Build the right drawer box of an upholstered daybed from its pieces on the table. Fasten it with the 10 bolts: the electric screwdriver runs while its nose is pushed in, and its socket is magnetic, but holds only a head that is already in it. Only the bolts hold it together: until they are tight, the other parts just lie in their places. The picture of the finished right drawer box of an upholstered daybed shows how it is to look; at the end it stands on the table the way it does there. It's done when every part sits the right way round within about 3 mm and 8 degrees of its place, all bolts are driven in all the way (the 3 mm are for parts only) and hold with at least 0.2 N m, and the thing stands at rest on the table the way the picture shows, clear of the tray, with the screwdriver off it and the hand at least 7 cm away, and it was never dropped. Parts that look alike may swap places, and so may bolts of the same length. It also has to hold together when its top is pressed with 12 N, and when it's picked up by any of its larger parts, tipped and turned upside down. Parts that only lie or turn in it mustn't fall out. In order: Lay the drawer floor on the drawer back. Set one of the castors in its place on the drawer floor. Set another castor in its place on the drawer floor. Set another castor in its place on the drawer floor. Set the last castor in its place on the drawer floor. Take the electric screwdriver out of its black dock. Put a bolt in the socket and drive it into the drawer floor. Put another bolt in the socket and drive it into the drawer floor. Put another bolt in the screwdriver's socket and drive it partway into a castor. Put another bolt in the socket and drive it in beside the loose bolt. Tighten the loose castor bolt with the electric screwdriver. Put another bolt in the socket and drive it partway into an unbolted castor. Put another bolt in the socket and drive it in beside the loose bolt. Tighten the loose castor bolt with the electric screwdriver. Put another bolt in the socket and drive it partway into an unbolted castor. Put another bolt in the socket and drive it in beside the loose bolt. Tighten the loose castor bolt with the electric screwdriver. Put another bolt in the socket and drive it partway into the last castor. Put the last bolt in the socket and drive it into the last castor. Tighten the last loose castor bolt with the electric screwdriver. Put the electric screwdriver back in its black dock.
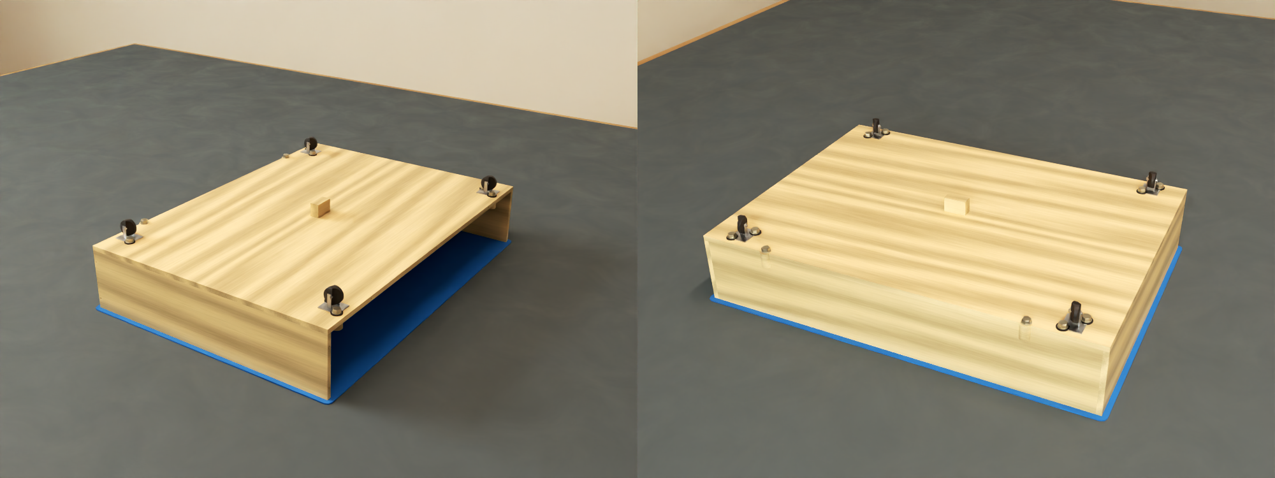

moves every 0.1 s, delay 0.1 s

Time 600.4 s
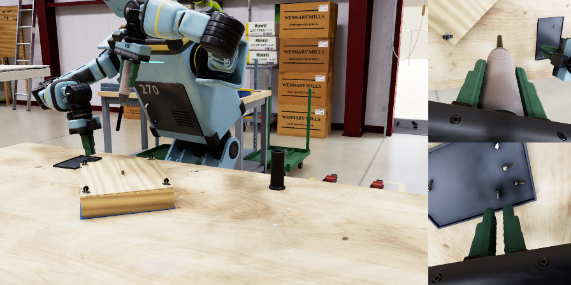C512 R388595620515599492548500588010e331548683 L428530586474597502424479562033e505495540

L471502516501500507500
L484503508500500505500
L494507502
hold
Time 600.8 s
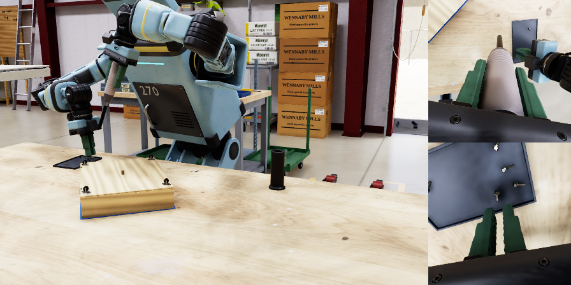C512 R388596620515599492548500588010e330549683 L418532592466594503426472561033e494495541

hold
hold
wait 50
R500501501
R499503501
